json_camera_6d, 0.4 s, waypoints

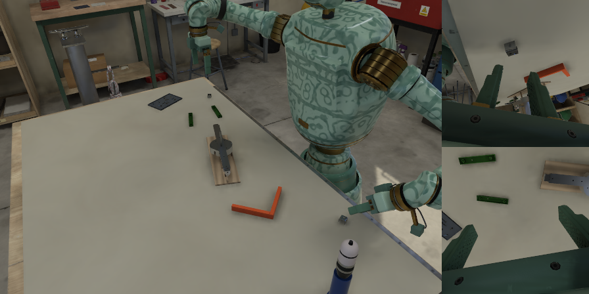R -75 -317 1327, 5 82 57, 44 50 -75, 110. L 384 175 955, -51 36 78, -84 0 -55, 34. Base. Camera 779, -5 -82 -57
{"right": {"position": [-0.075, -0.317, 1.327], "rotation": [0.895, -0.292, 0.338, 0.444, 0.495, -0.747], "gripper": 0.110}, "left": {"position": [0.384, 0.175, 0.955], "rotation": [0.197, 0.932, -0.304, -0.837, -0.001, -0.547], "gripper": 0.034}, "base": [0.000, 0.000, 0.000]}

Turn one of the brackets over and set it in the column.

{"right": {"position": [-0.075, -0.317, 1.328], "rotation": [0.895, -0.292, 0.338, 0.444, 0.495, -0.747], "gripper": 0.110}, "left": {"position": [0.384, 0.185, 0.962], "rotation": [0.554, 0.833, -0.003, -0.648, 0.428, -0.629], "gripper": 0.034}, "base": [0.000, 0.000, 0.000]}
